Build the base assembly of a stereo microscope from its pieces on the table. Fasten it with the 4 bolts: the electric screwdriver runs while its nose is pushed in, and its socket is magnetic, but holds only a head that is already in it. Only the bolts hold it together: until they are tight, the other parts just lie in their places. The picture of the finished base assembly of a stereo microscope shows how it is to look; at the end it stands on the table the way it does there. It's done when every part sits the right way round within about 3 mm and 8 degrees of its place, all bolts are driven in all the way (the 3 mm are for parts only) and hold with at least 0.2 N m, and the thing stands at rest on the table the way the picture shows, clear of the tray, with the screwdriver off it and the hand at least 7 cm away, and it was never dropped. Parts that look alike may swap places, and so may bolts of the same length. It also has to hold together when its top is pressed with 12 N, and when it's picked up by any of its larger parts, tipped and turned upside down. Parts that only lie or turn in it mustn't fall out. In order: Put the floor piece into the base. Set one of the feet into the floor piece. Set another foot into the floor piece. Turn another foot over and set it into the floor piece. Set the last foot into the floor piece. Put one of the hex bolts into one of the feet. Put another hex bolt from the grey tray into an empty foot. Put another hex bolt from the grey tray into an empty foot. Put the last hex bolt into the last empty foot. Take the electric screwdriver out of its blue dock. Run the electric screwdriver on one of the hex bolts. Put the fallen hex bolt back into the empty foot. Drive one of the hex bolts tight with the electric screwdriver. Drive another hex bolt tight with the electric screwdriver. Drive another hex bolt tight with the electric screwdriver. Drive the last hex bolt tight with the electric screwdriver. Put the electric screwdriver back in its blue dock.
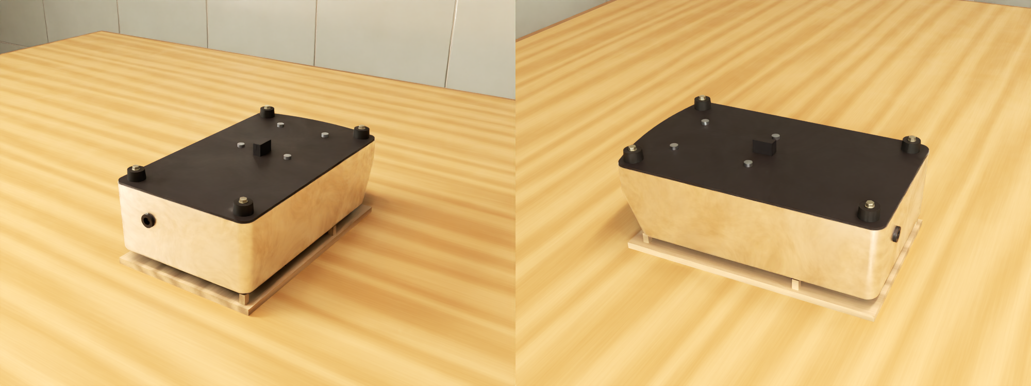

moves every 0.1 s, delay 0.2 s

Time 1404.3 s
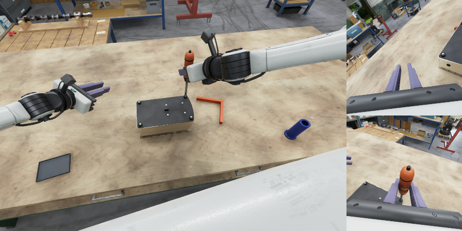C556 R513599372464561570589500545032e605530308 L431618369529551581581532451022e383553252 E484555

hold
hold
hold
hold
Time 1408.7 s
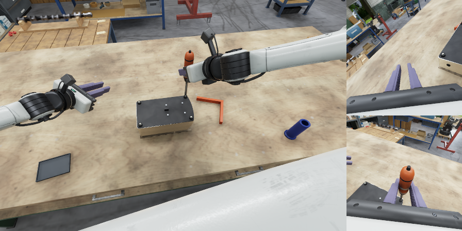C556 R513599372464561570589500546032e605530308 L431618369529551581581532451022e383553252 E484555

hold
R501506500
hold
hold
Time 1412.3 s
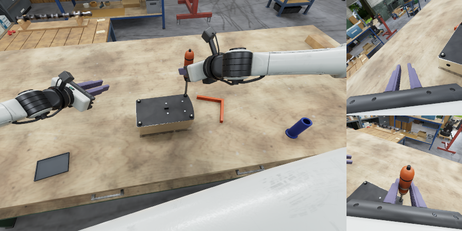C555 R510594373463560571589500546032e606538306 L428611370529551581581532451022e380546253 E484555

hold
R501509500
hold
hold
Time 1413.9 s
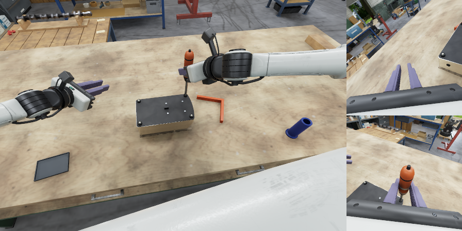C555 R510594373463560571589500546032e606538306 L428611370529551581581532451022e380546253 E484555

hold
hold
hold
hold
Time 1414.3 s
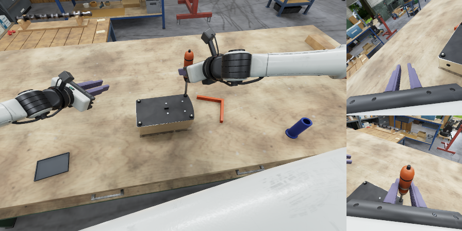C555 R510595373463560571589500546032e606538306 L428611370529551581581532451022e380546253 E484555

hold
hold
hold
R502508499
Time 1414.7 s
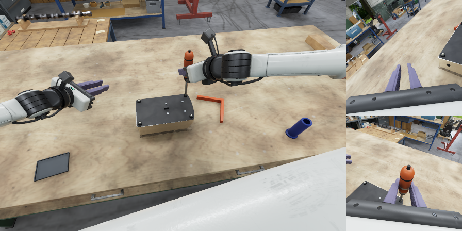C555 R510595373463560571589500546032e606538306 L428611370529551581581532451022e380546253 E484555

R502509499
hold
hold
hold
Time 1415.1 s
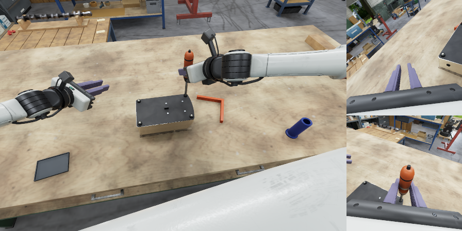C555 R510595373463560571589500546032e606539306 L428611370529551581581532451022e380546253 E484555

hold
hold
hold
hold
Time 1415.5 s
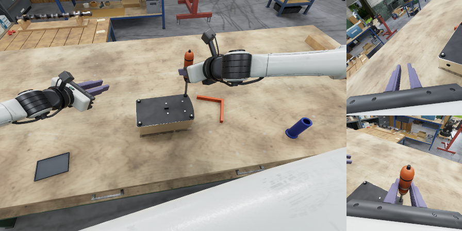C555 R510595373463560571589500546032e606539306 L428611370529551581581532451022e380546253 E484555

Re487625460
hold
hold
hold
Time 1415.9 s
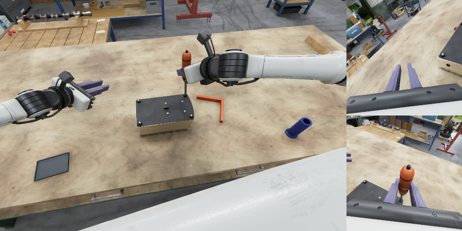C554 R507594372464560571588495548033e605543306 L428611370529551581581532450022e380546253 E484555

R517509502
hold
hold
hold
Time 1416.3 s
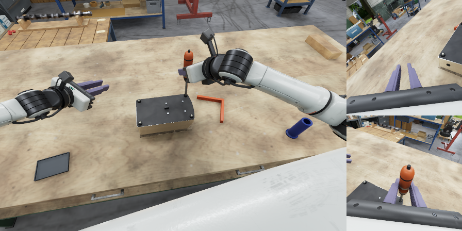C555 R510595373463560571589500546032e602570296 L428611370529551581581532450022e380546253 E484555

R502508499
hold
R501508499
R501508499
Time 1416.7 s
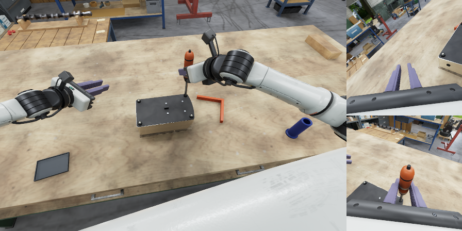C555 R510595373463560571589501546032e603570296 L428611370529551581581532451022e380546253 E484555

hold
R501508499
hold
R501508499
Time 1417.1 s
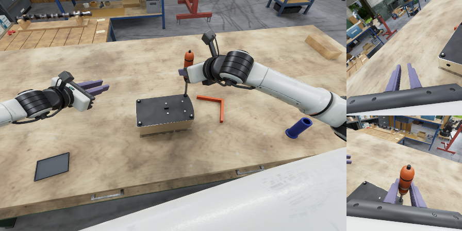C555 R510595373463560571589501546032e603570296 L428611370529551581581532451022e380546253 E484555

hold
hold
hold
Re490520492
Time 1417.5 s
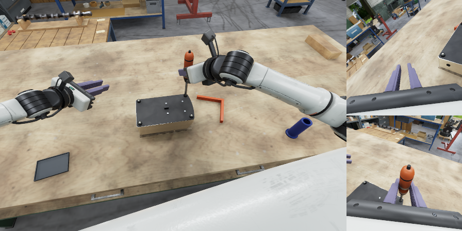C555 R510595373463560571589500546032e603570296 L428611370529551581581532451022e380546253 E484555

hold
R502509499
hold
hold
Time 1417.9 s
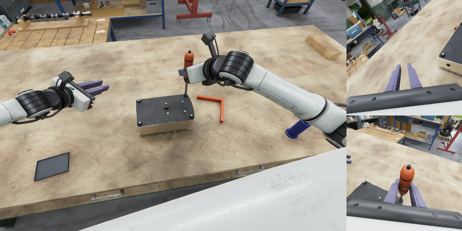C555 R510595373463560571589501546032e601574294 L428611370529551581581532451022e380546253 E484555

R501509499
hold
hold
hold
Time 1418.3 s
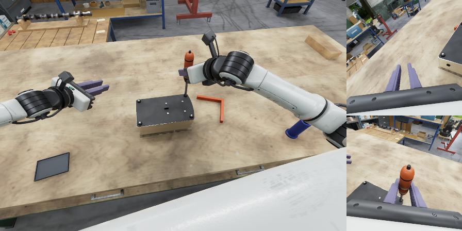C555 R510595373463560571589501546032e601575294 L428611370529551581581532451022e380546253 E484555

hold
hold
hold
hold
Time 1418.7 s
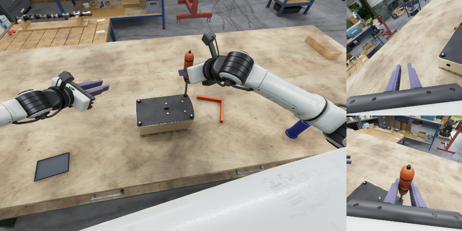C555 R510595373463560571589501546032e601575294 L428611370529551581581532451022e380546253 E484555

hold
hold
hold
hold
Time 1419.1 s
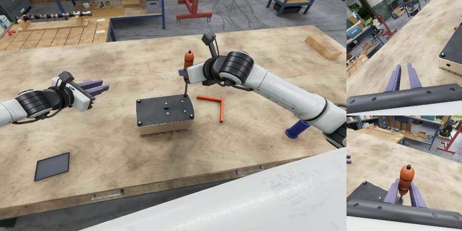C555 R510595373463560571589501546032e601575294 L428611370529551581581532451022e380546253 E484555

hold
hold
Re491516493
hold
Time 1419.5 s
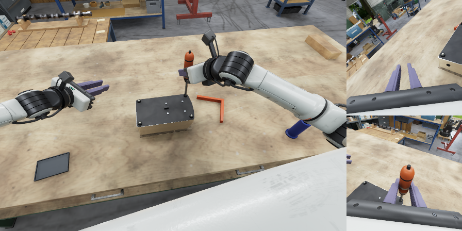C555 R510595373463560571589501546032e601575294 L428611370529551581581532451022e380546253 E484555

hold
hold
hold
hold
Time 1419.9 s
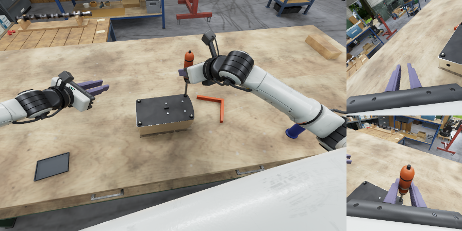C555 R510595373463560571589501546032e599578292 L428611370529551581581532451022e380546253 E484555

hold
hold
hold
hold
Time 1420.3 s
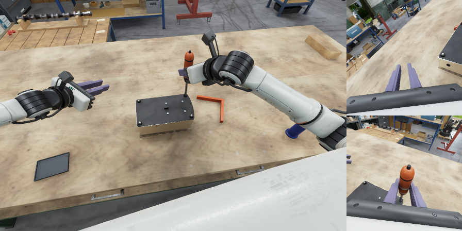C555 R510595373463560571589501546032e599578292 L428611370529551581581532451022e380546253 E484555

hold
hold
hold
hold
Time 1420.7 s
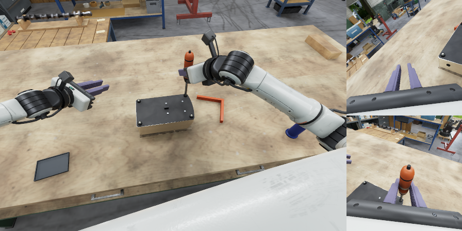C555 R510595373463560571589501546032e599578292 L428611370529551581581532451022e380546253 E484555

hold
hold
hold
hold
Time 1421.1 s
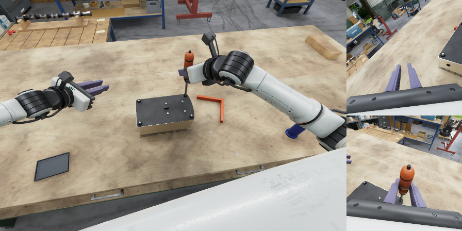C555 R510595373463560571589501546032e599578292 L428611370529551581581532451022e380546253 E484555

hold
hold
hold
hold
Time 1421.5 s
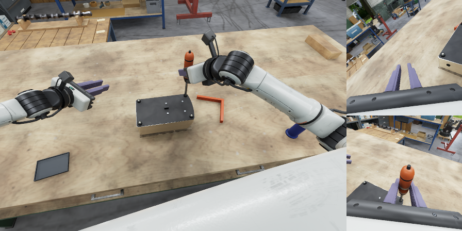C555 R510595373463560571589501546032e599578292 L428611370529551581581532451022e380546253 E484555

hold
hold
hold
hold
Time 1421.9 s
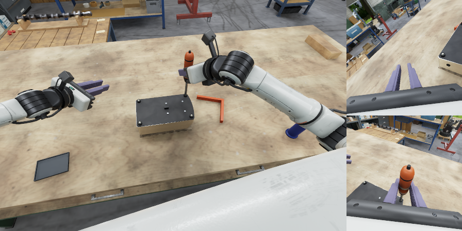C555 R510595373463560571589501546032e599578292 L428611370529551581581532451022e380546253 E484555

hold
hold
hold
hold
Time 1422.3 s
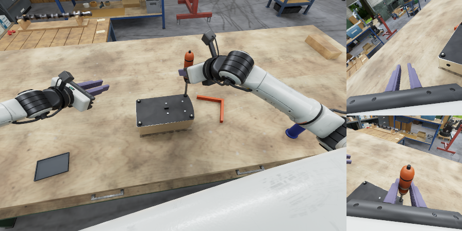C555 R510595373463560571589501546032e599578292 L428611370529551581581532451022e380546253 E484555

hold
hold
hold
hold
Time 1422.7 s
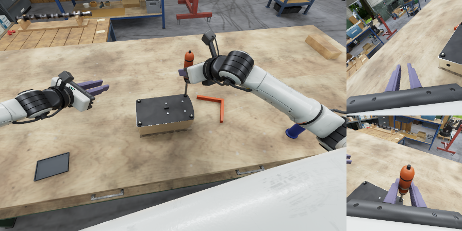C555 R510595373463560571589501546032e599578292 L428611370529551581581532451022e380546253 E484555

hold
hold
hold
hold
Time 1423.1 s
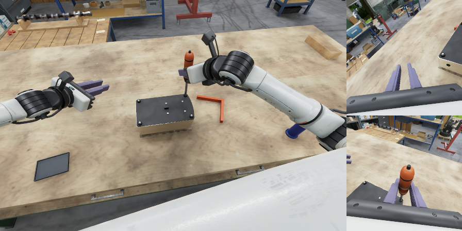C555 R510595373463560571589501546032e599578292 L428611370529551581581532451022e380546253 E484555

hold
hold
hold
hold
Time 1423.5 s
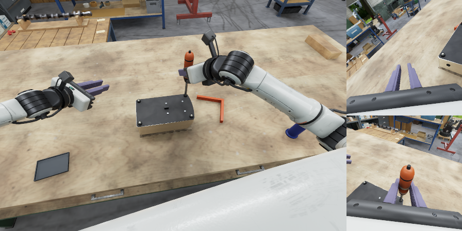C555 R510595373463560571589501546032e599578292 L428611370529551581581532451022e380546253 E484555

hold
hold
hold
hold
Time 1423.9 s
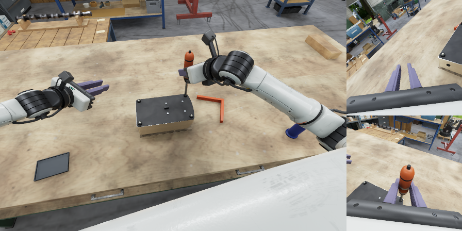C555 R510595373463560571589501546032e599578292 L428611370529551581581532451022e380546253 E484555

hold
hold
hold
hold
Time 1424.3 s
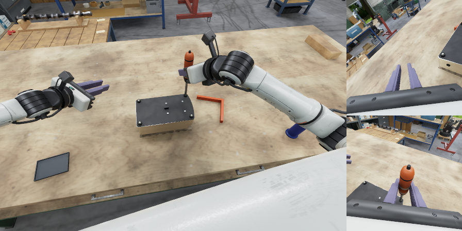C555 R510595373463560571589501546032e599578292 L428611370529551581581532451022e380546253 E484555

hold
hold
hold
hold
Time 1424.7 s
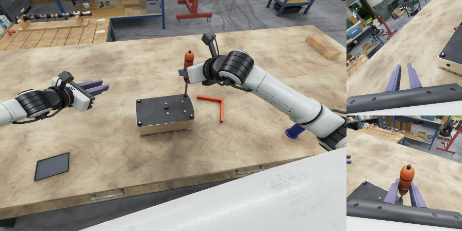C555 R510595373463560571589501546032e599578292 L428611370529551581581532451022e380546253 E484555

hold
hold
hold
hold
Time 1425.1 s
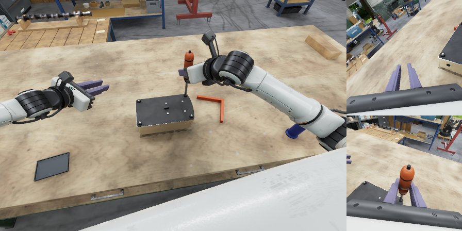C555 R510595373463560571589501546032e599578292 L428611370529551581581532451022e380546253 E484555

hold
hold
hold
hold
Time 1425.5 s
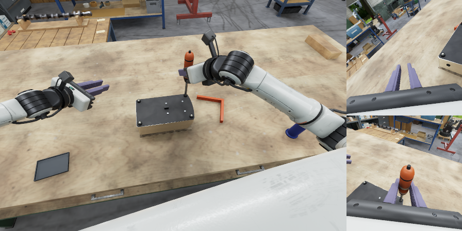C555 R510595373463560571589501546032e599578292 L428611370529551581581532451022e380546253 E484555

hold
hold
hold
hold
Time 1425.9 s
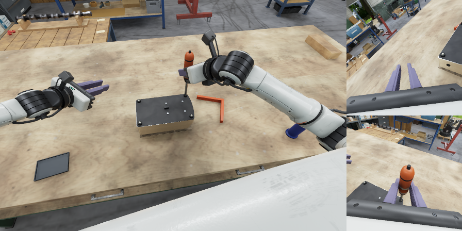C555 R510595373463560571589501546032e599578292 L428611370529551581581532451022e380546253 E484555

hold
hold
hold
hold
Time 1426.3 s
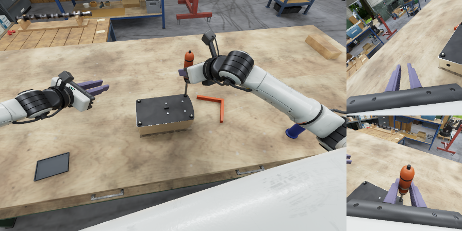C555 R510595373463560571589501546032e599578292 L428611370529551581581532451022e380546253 E484555

hold
hold
hold
hold
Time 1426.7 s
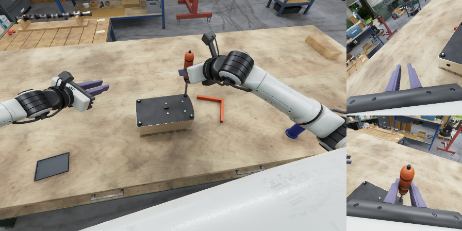C555 R510595373463560571589501546032e599578292 L428611370529551581581532451022e380546253 E484555

hold
hold
hold
hold
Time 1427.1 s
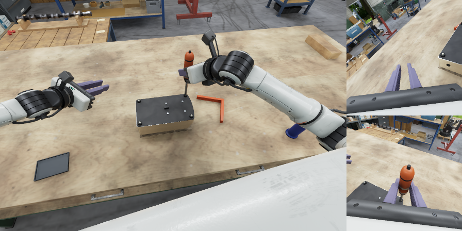C555 R510595373463560571589501546032e599578292 L428611370529551581581532451022e380546253 E484555

hold
hold
hold
hold
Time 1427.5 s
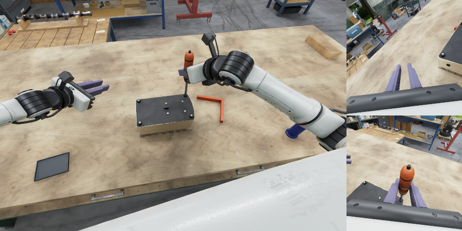C555 R510595373463560571589501546032e599578292 L428611370529551581581532451022e380546253 E484555

hold
hold
hold
hold
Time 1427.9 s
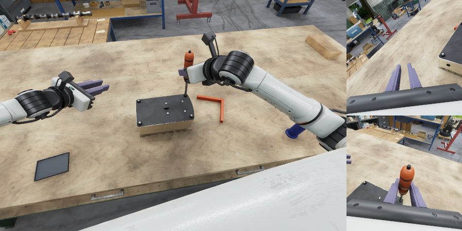C555 R510595373463560571589501546032e599578292 L428611370529551581581532451022e380546253 E484555

hold
hold
hold
hold
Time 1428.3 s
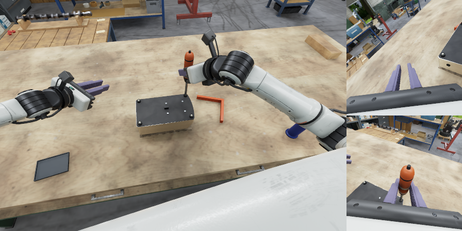C555 R510595373463560571589501546032e599578292 L428611370529551581581532451022e380546253 E484555

hold
hold
hold
hold
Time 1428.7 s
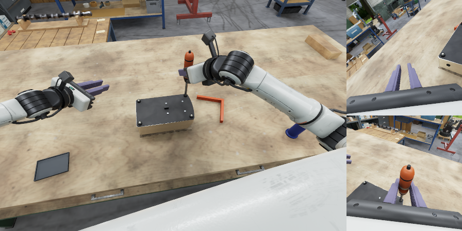C555 R510595373463560571589501546032e599578292 L428611370529551581581532451022e380546253 E484555

hold
hold
hold
hold
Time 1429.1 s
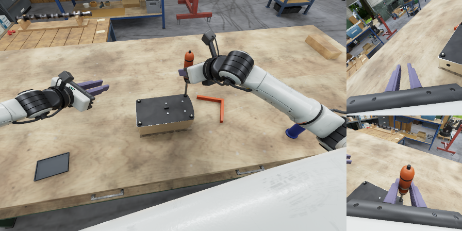C555 R510595373463560571589501546032e599578292 L428611370529551581581532451022e380546253 E484555

hold
hold
hold
hold
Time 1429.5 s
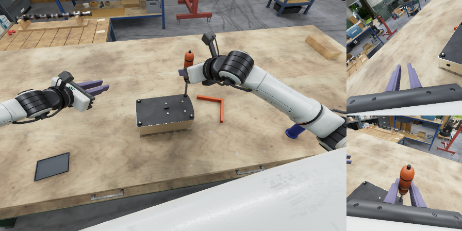C555 R510595373463560571589501546032e599578292 L428611370529551581581532451022e380546253 E484555

hold
hold
R501507499
R501504499
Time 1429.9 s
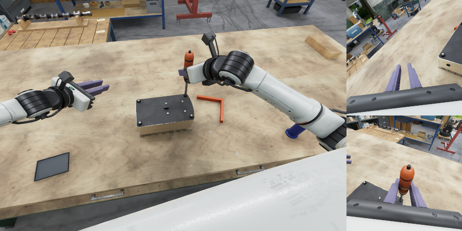C555 R510595373463560571589501546032e599578292 L428611370529551581581532451022e380546253 E484555

R502499499
R502495499
R501490499
R501482499
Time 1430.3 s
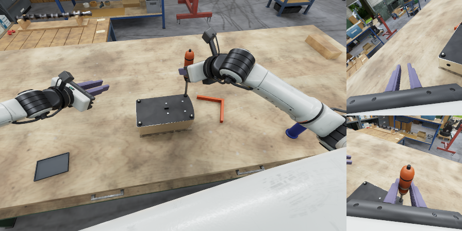C555 R510594373463560571589501546032e599578292 L428611370529551581581532450022e380546253 E484555

R498479498
R488485497500498500500
R476490496499495500500
R465494493499492499500
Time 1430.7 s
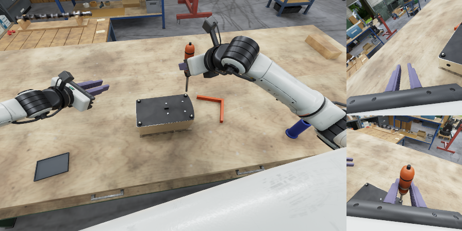C555 R510588372464561570589500546032e598576295 L428611370529551581581532450022e380546253 E484555

R457497491500491500500
R453499491500490500500
R452499492500489500500
R451499491500489501500
